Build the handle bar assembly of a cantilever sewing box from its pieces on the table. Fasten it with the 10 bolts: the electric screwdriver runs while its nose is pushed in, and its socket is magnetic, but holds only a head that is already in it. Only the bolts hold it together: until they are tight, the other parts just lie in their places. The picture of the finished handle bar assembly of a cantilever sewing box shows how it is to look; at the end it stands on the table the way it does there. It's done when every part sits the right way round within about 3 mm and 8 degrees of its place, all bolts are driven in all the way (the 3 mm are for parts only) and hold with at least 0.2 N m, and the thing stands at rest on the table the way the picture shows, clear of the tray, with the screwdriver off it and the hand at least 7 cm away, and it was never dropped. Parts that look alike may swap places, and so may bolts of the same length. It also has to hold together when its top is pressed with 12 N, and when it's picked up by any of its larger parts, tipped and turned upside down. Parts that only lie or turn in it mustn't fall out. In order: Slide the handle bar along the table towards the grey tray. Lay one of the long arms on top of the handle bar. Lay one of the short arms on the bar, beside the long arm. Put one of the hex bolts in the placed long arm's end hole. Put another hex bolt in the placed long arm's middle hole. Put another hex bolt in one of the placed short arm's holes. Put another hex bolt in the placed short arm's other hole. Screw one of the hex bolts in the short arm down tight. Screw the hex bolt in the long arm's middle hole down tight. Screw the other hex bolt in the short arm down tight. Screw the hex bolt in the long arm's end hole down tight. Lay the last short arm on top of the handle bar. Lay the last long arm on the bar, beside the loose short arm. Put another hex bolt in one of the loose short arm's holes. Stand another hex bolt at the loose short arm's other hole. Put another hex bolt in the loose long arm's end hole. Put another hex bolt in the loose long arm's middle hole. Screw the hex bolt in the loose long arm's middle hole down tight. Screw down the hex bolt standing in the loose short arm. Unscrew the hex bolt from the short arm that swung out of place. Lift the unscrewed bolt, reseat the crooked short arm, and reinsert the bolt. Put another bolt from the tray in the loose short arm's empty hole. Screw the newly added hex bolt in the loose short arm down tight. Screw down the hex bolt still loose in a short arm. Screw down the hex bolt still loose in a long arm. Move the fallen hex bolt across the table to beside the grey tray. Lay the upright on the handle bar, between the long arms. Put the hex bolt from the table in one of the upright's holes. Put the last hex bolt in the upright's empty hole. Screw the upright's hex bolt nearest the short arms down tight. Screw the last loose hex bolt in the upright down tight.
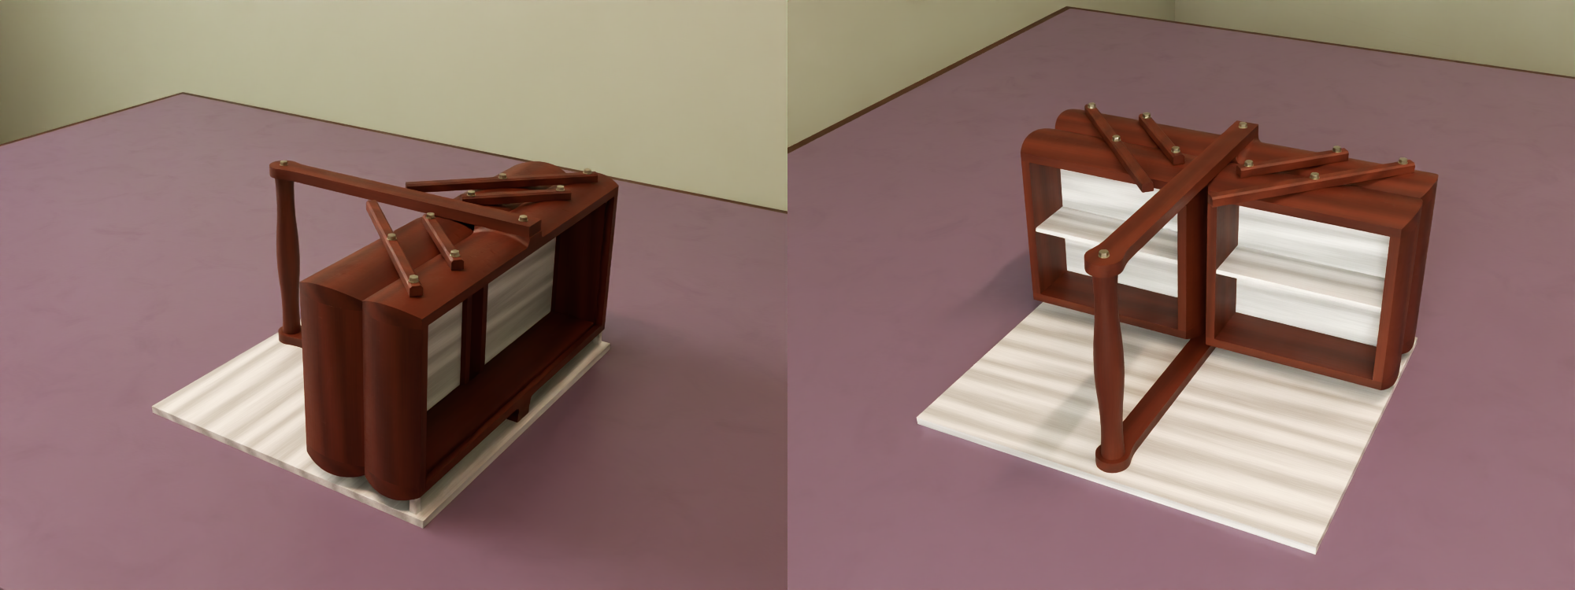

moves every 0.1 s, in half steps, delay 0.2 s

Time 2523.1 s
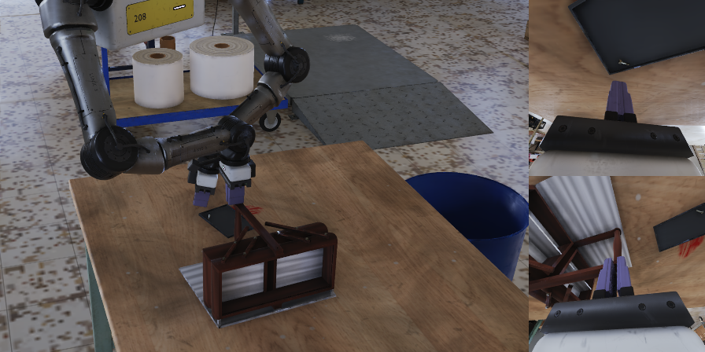C527 R491747697500600504486496599006e423693649 L464778747478597501510503401000e523693800

R503506505500618500500
R503506505500618500500e474534563
R505506504500620500500
R506506502500618500500
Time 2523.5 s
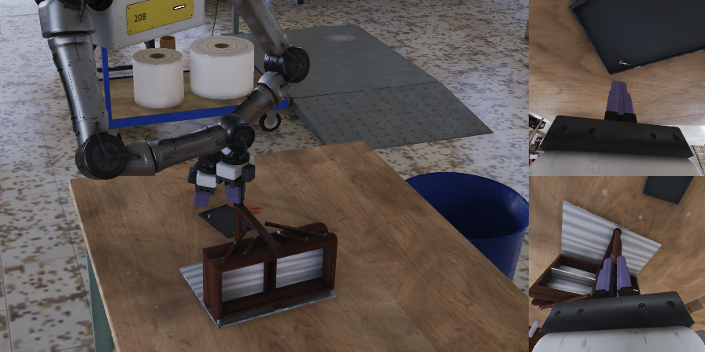C527 R493747697504600503567496574006e417701662 L463778747478597501510503401000e523694800

R507506501500616500500
R504506498500580500500e489512549
R501506496500532500500
hold
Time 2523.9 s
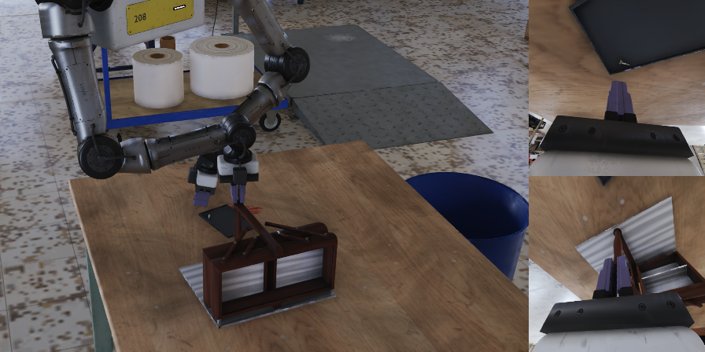C527 R494747696504600500600496505006e413706676 L464777747478597501510503401000e523694800

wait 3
R500504497
R498502499
R498500499
R498498499
R498496499
hold
hold
R500496500
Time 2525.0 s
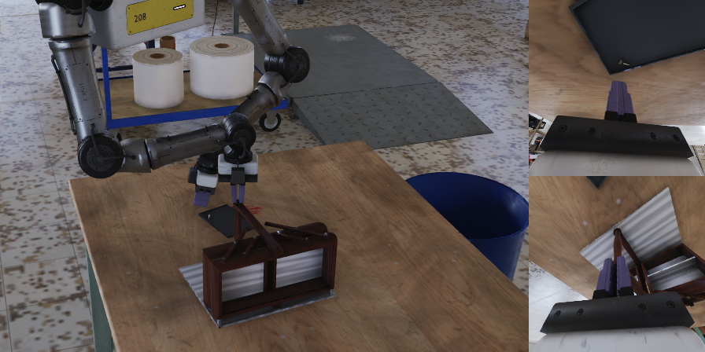C527 R494747696504600500600496504006e413706676 L464777747478597501510503401000e523693800

hold
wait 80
R500498500500500500515
R500498500500500500509 L502508501
L502516504
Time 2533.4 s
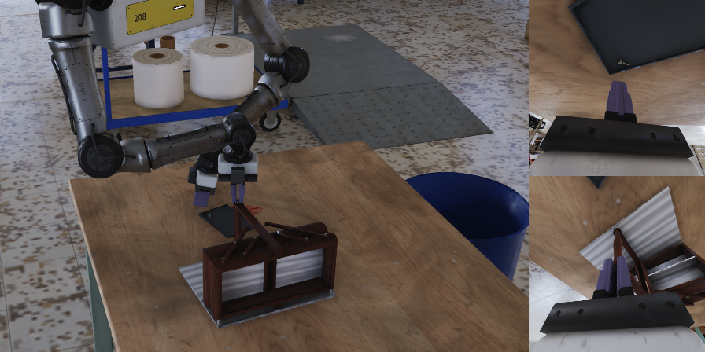C527 R494747696504600500600496504006e413705676 L463778747478597501510503401000e523693800

L502522504
L500526503
R500502500 L500522500
L500516500
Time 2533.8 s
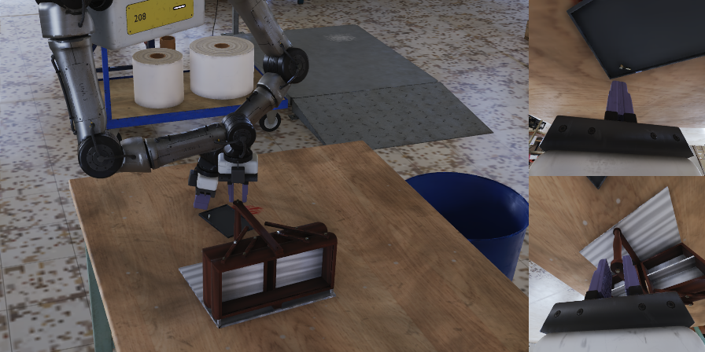C527 R494747696504600500600496504015e413705676 L464782747478597501510503401000e521694799

R500502500 L503510500
L506506500
R498494499500494500500 L513504501
R498484499500484500500 L518502500
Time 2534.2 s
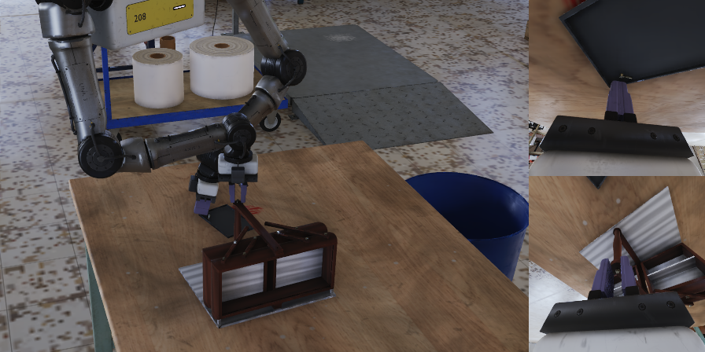C527 R494747696504600500600496504015e413705676 L464785747478597501510503401000e521695799

R500476500500476500500 L520500502
R500474500500472500500 L520500502
R500478500500476500500 L520500502
R500484500502484501500 L523500501
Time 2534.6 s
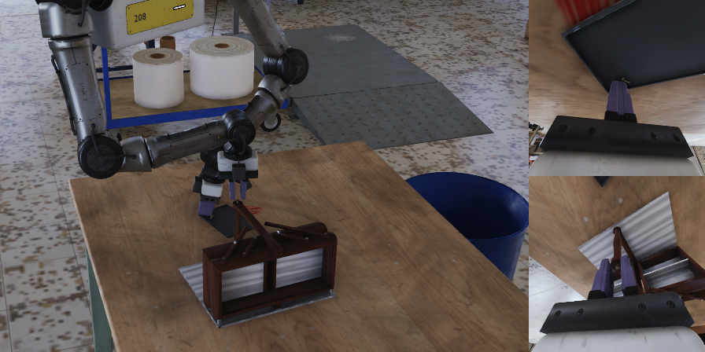C527 R494742697505600500598495520015e414705673 L468785748478597501510503401000e523694799

R500492500502492501500 L521500503
R501498498500496500500 L519502503
R500500500 L517500502
L516496500500500500510
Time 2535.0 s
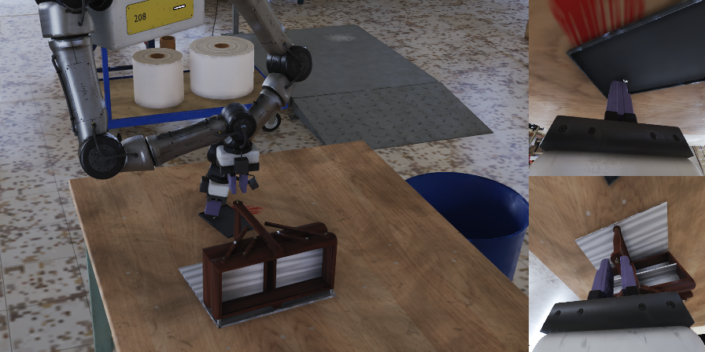C527 R494740697504600501596496528015e415704671 L473785748478597501510503401000e525692800

L503492500501500498500
L490486499502500494500
L474478496502500489500
L466472496500500482500
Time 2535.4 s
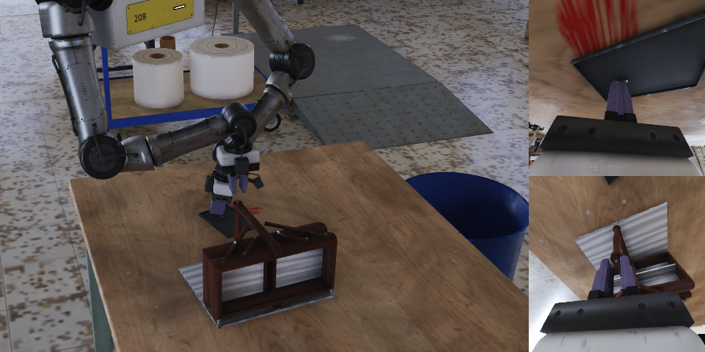C527 R494740697504600501596496528015e415704671 L474783748479598502510504401000e526692800

L462472498502500480500
L463474497502500480500
L471480496502500483500
L483488498501500490500
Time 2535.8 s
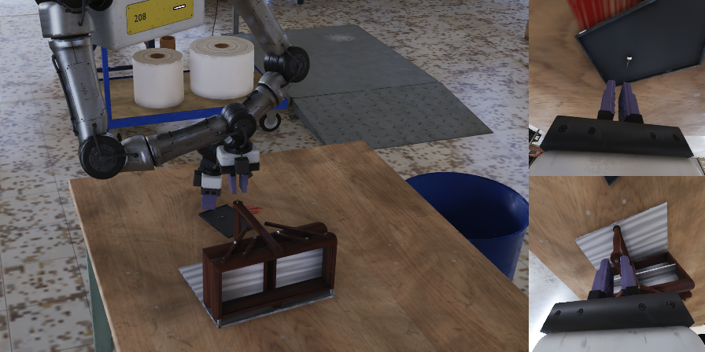C527 R494740697504600501596496528015e415704671 L466778747493600503510503401010e520695800

L493494499500500494500
hold
hold
L500500500
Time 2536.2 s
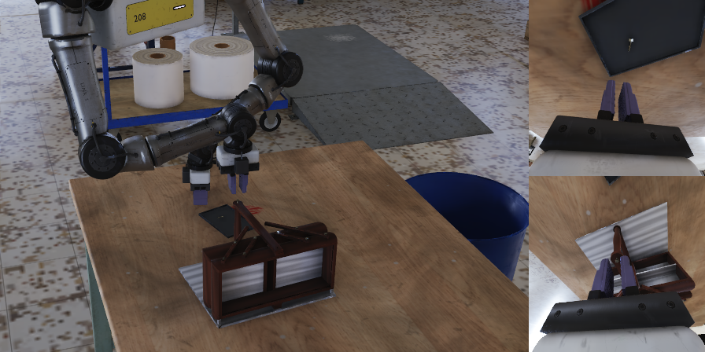C527 R494740697504600501596496528015e415704671 L464776747499600503510503401010e518696799

hold
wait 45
L504502498500498500500
L520508496500490500500
L534516492500482500500e511494499
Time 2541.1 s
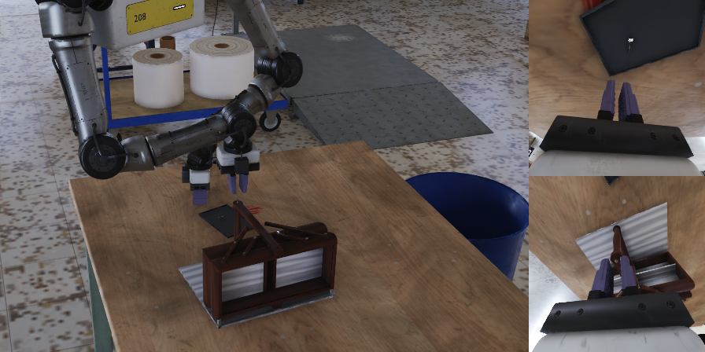C527 R494740697504600501596496528015e415704671 L464776747499600503512503401010e518696799

L540518490500480500500
L538516491500482500500
L521508494500488500500
hold
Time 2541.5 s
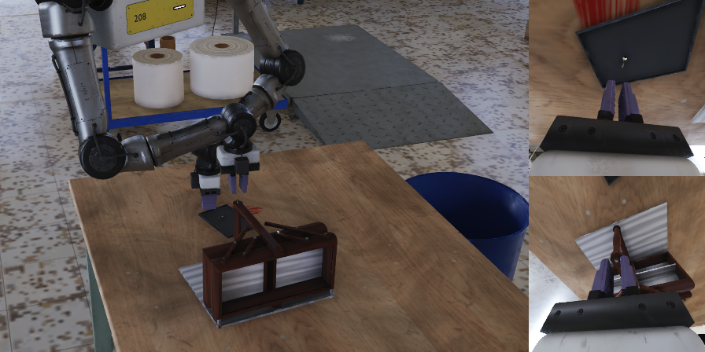C527 R494740697504600501596496528015e415704672 L472779745498600503524503403010e520695799

hold
hold
hold
hold
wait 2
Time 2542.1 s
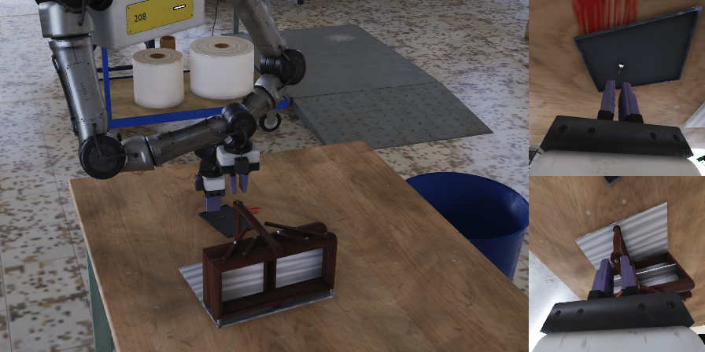C527 R494740697504600501596496528015e415704671 L472780745498600503526503404010e520695799

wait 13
L500502500
L500504500499504504500
L499508502498506511500
L500518503497512519500
L500524503496516523500
L502522501497512519500
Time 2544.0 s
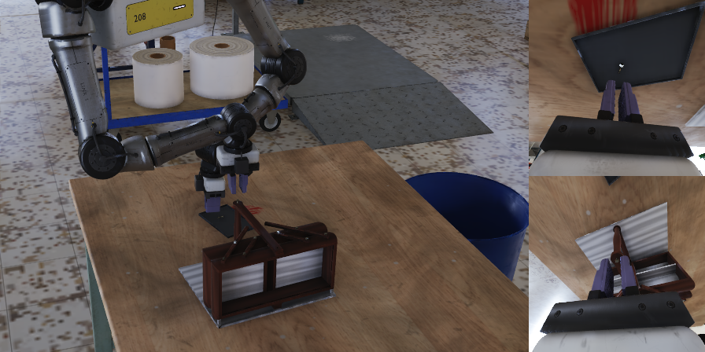C527 R494740697504600501596496528015e415704671 L472781745493600502523503403010e522694799

L502518501498506511500
L500512500
L499508502
L500506500
